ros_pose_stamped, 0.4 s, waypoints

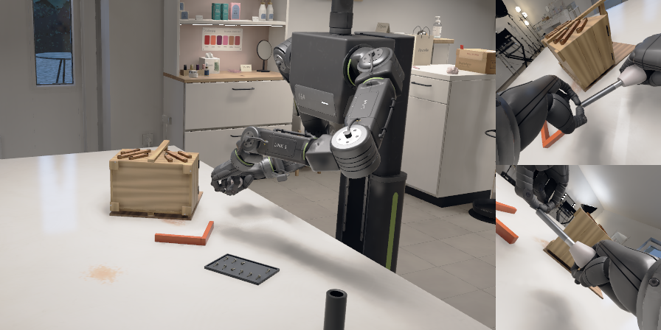R 332 -91 62, 44 -23 -87, 76 -42 50, 0, tips 14 40 101, 19 46 104, 4 30 99, -11 40 103, -23 39 90. L 399 7 95, -15 -16 -98, -73 69 0, 0, tips 15 -32 90, 16 -47 91, 6 -38 52, -9 -37 47, -19 -35 43. Base. Camera 1152 1484 622, -47 -84 -26, -88 48 4
right_pose: {position: {x: 0.3315, y: -0.0910, z: 0.0621}, orientation: {x: 0.830, y: 0.494, z: 0.136, w: 0.219}}
right_gripper: {position: 0.0000}
right_thumb: {thumb_x: 0.0140, thumb_y: 0.0404, thumb_z: 0.1014}
right_index: {index_x: 0.0185, index_y: 0.0455, index_z: 0.1037}
right_middle: {middle_x: 0.0042, middle_y: 0.0298, middle_z: 0.0987}
right_ring: {ring_x: -0.0105, ring_y: 0.0400, ring_z: 0.1026}
right_little: {little_x: -0.0230, little_y: 0.0387, little_z: 0.0904}
left_pose: {position: {x: 0.3990, y: 0.0073, z: 0.0948}, orientation: {x: 0.394, y: -0.912, z: 0.044, w: 0.103}}
left_gripper: {position: 0.0000}
left_thumb: {thumb_x: 0.0148, thumb_y: -0.0323, thumb_z: 0.0904}
left_index: {index_x: 0.0159, index_y: -0.0471, index_z: 0.0913}
left_middle: {middle_x: 0.0056, middle_y: -0.0382, middle_z: 0.0522}
left_ring: {ring_x: -0.0088, ring_y: -0.0365, ring_z: 0.0470}
left_little: {little_x: -0.0186, little_y: -0.0352, little_z: 0.0430}
base: {forward: 0.0000, left: 0.0000, turn_left: 0.000}

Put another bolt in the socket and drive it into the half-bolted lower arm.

right_pose: {position: {x: 0.3312, y: -0.0902, z: 0.0632}, orientation: {x: 0.830, y: 0.495, z: 0.133, w: 0.219}}
right_thumb: {thumb_x: 0.0181, thumb_y: 0.0561, thumb_z: 0.0938}
right_index: {index_x: 0.0163, index_y: 0.0293, index_z: 0.0956}
right_middle: {middle_x: 0.0042, middle_y: 0.0285, middle_z: 0.0981}
right_little: {little_x: -0.0218, little_y: 0.0379, little_z: 0.0899}
left_pose: {position: {x: 0.3976, y: 0.0061, z: 0.0949}, orientation: {x: 0.393, y: -0.913, z: 0.044, w: 0.103}}
left_gripper: {position: 0.0038}
left_thumb: {thumb_x: 0.0146, thumb_y: -0.0280, thumb_z: 0.0903}
left_index: {index_x: 0.0151, index_y: -0.0520, index_z: 0.0913}
left_middle: {middle_x: 0.0056, middle_y: -0.0368, middle_z: 0.0608}
left_ring: {ring_x: -0.0088, ring_y: -0.0345, ring_z: 0.0528}
left_little: {little_x: -0.0175, little_y: -0.0329, little_z: 0.0482}
base: {forward: 0.0000, left: -0.0002, turn_left: 0.000}
